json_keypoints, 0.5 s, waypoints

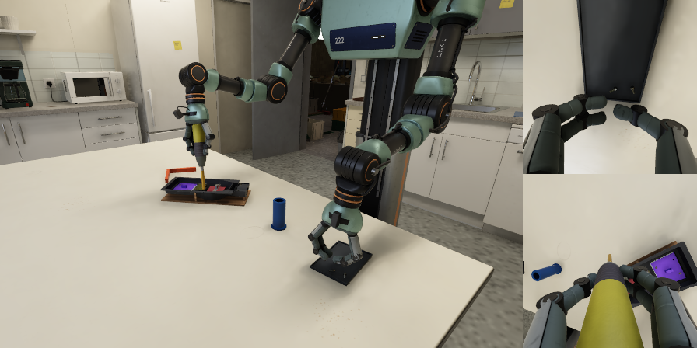R 571 -252 969, 8 21 -97, 27 -94 -18, 28, tips 0 -25 146, 12 21 146, -12 21 146. L 507 238 798, 16 -6 -99, -17 98 -9, 8, tips 0 13 129, 12 -12 131, -12 -12 130. Base. Camera 984 568 1221, -59 -73 -35, -78 63 0
{"right": {"points": [561.6, -277.1, 1086.0, 564.6, -229.4, 973.4, 577.8, -274.9, 964.7], "thumb": [0.0, -24.5, 145.6], "index": [11.5, 20.6, 145.9], "middle": [-11.5, 20.8, 146.0]}, "left": {"points": [487.7, 244.9, 916.6, 504.9, 251.4, 797.2, 509.5, 224.4, 799.5], "thumb": [0.0, 12.9, 129.2], "index": [11.5, -11.7, 130.5], "middle": [-11.5, -11.6, 130.3]}, "base": [0.0, 0.0, 0.000]}

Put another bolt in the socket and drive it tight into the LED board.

{"right": {"points": [578.3, -204.5, 1085.2, 579.6, -129.8, 989.8, 583.3, -158.3, 973.3], "thumb": [0.0, -0.3, 135.6], "index": [11.5, 0.5, 138.6], "middle": [-11.5, 4.0, 140.1]}, "left": {"points": [487.6, 245.5, 916.6, 504.9, 252.1, 797.2, 509.5, 224.7, 799.6], "thumb": [0.0, 12.3, 129.2], "index": [11.5, -11.8, 129.9], "middle": [-11.5, -11.0, 130.1]}}
